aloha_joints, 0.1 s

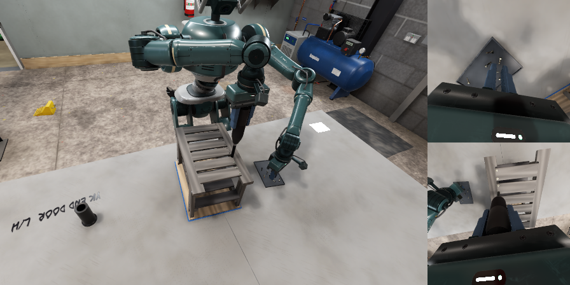R joints 110 25 -91 76 -74 101 -128, 519 -125 363, 0 0 -100, 0 -100 0, 37. L joints 83 15 -113 62 -84 65 66, 551 104 31, 1 1 -100, 32 -95 0, 12. Torso joints 397. Base. Camera 914 -435 735, -63 36 -69, 41 90 10
[1.444, 0.255, -1.978, 1.076, -1.468, 1.127, 1.153, 0.11, 1.913, 0.441, -1.594, 1.320, -1.300, 1.764, -2.240, 0.33, 0.397, 0.000, 0.000, 0.000]

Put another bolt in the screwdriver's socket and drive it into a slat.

[1.443, 0.253, -1.978, 1.072, -1.467, 1.128, 1.150, 0.11, 1.877, 0.444, -1.554, 1.328, -1.336, 1.781, -2.230, 0.00, 0.397, 0.000, 0.000, 0.000]
